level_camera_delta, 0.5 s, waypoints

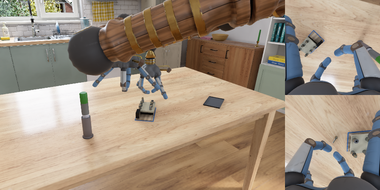R 51 463 1163, 3 100 -4, -85 0 -53, 13, tips 0 -16 163, 146 0 157, 0 17 163, -146 0 158. L -72 336 890, 0 100 0, -9 0 -100, 21, tips 0 21 163, 144 0 160, 0 -20 163, -146 0 157. Base. Camera 524, 0 38 93, 100 0 0

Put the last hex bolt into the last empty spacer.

R495507497505494504499t500500500i500500500m500500500r501500500 L500500500500500500501t500499500i503500497m500500500r500500500 B500500500
